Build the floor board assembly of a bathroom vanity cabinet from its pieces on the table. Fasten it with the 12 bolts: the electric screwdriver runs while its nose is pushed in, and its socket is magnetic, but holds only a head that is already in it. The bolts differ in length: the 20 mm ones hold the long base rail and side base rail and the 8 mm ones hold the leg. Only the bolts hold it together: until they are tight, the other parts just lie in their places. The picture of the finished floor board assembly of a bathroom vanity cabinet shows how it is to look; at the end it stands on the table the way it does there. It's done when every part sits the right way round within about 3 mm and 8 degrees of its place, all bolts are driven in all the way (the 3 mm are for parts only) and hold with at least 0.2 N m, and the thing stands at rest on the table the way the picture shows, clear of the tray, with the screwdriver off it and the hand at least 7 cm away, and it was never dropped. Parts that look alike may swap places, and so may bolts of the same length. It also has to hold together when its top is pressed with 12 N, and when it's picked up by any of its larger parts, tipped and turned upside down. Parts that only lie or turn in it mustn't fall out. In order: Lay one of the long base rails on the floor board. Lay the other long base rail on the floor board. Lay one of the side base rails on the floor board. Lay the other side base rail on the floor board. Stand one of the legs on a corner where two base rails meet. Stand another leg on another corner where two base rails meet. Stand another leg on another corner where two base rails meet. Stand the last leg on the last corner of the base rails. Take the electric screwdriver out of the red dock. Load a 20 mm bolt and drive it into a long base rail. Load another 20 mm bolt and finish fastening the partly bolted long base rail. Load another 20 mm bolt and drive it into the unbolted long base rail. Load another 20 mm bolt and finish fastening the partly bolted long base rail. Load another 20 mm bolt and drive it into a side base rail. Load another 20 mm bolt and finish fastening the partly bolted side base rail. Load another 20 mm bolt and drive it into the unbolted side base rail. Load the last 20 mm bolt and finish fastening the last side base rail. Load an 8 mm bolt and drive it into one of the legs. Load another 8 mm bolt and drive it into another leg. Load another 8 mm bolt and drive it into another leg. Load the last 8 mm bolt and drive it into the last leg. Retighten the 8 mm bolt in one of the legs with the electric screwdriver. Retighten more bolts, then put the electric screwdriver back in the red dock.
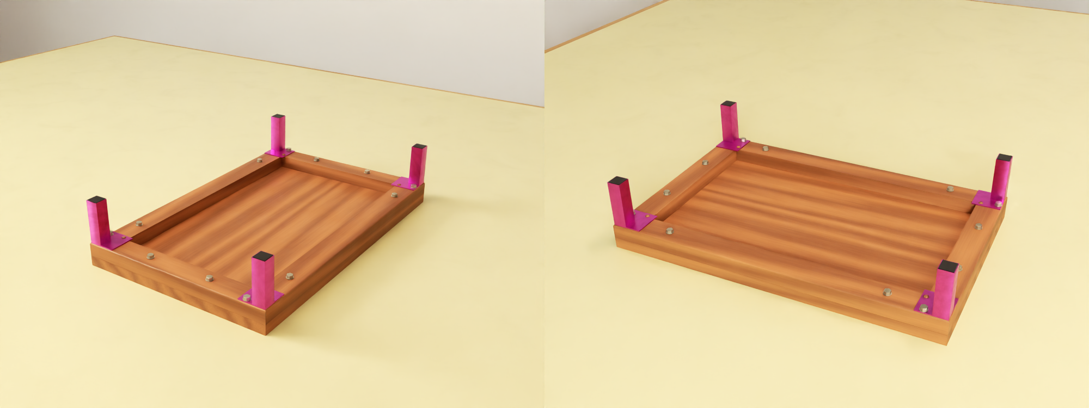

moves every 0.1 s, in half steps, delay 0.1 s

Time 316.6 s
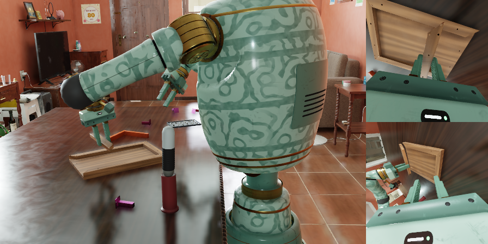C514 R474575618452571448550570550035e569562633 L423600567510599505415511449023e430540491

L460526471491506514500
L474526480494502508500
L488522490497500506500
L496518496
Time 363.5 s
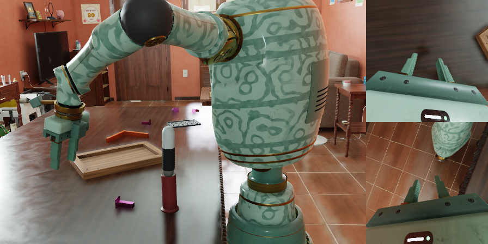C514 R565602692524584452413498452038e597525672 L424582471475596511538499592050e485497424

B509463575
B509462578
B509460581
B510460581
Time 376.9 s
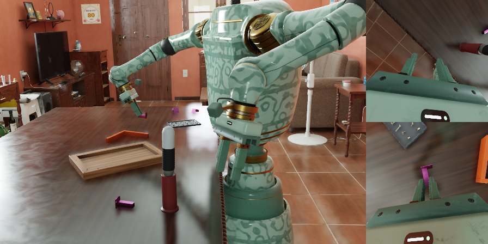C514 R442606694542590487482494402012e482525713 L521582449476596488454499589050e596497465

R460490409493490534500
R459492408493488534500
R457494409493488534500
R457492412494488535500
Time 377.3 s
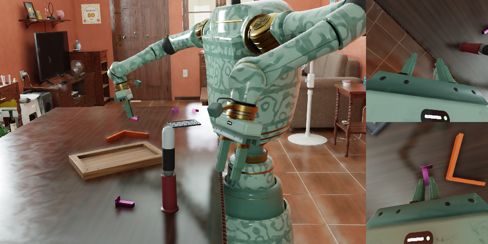C514 R434604675520597487493488401012e481524713 L521582449476596488454499589050e596497465

R457492409494488535500
R459492408494488535500
R459492405494488535500
R460490406494488535500e473516470
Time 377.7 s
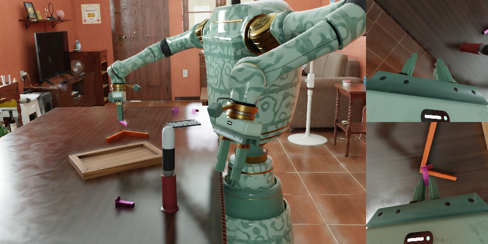C514 R424603656497599484505484401012e478527709 L521582449476596488454499589050e596497465

R460488406493488534500
R459488405494488535500
R459488408496488534500
R459486408496488534500
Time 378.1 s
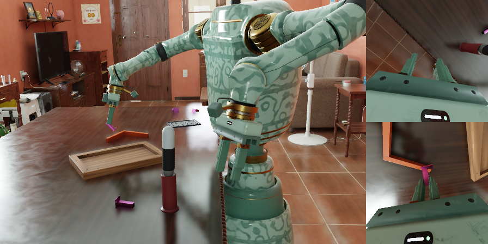C514 R415601635474594479518483403012e472532702 L521582449476596488454499589050e596497465

R460486409494490535500
R460486409494490535500
R462486411494488535500
R460486406494488535500
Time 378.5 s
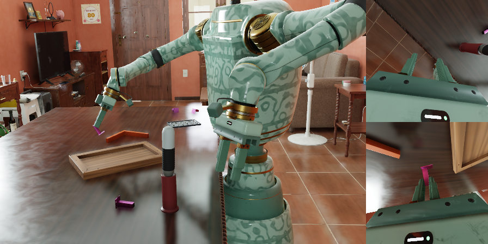C514 R406598615453584473530486406012e466539692 L521582449476596488454499589050e596497465

R460488406496488534500e480530437
R462488405496488534500
R466490412496490534500
R468496424496490531500
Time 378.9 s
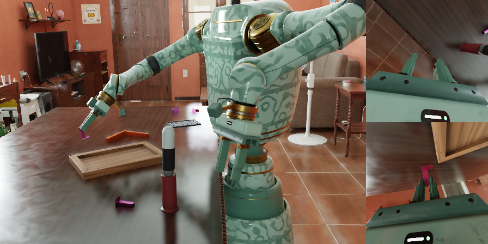C514 R397595594437569465542492410012e462545678 L521582449476596488454499589050e596497465

R476508441498492524500
R483518458498496515500
R491520476498498510500
R496520493
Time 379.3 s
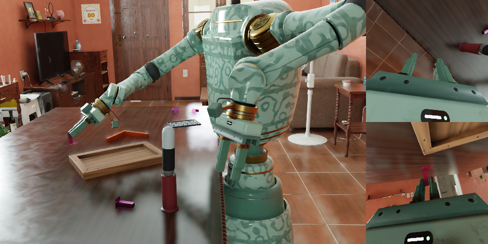C514 R391596581428556459548497412012e462551667 L521582449476596488454499589050e596497465

R500516503
hold
hold
hold
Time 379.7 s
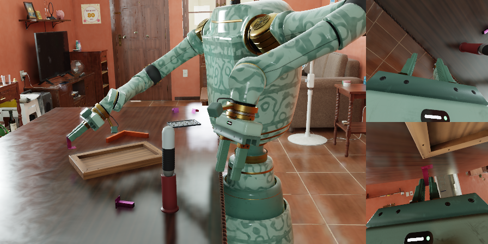C514 R391599580427554459548498412012e463553665 L521582449476596488454499589050e596497465

hold
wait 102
R501502499
R503506497501498501500
R504512496
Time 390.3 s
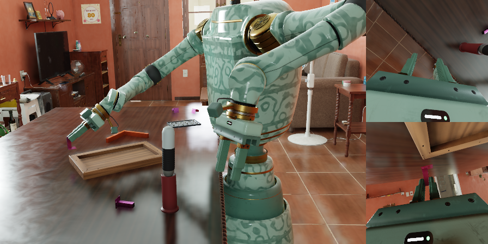C514 R391599579427554459548498412012e463553665 L521582449476596488454499589050e596497465

R507520493501496501500
R507522493e502504493
R504516496
R500508500
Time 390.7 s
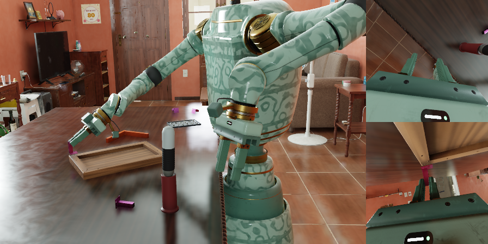C514 R392604578427554458550499413012e463555664 L521582449476596488454499589050e596497465

hold
hold
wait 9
R500500500
R500502500500498500500
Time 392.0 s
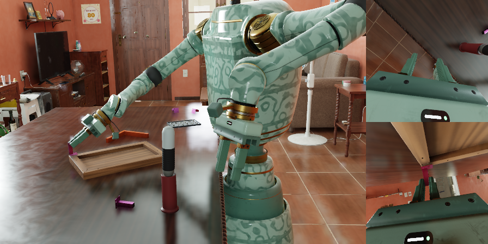C514 R392604578427554458550499413012e463555663 L521582449476596488454499589050e596497465

R500504500
R501504501
R503506500
R500504500
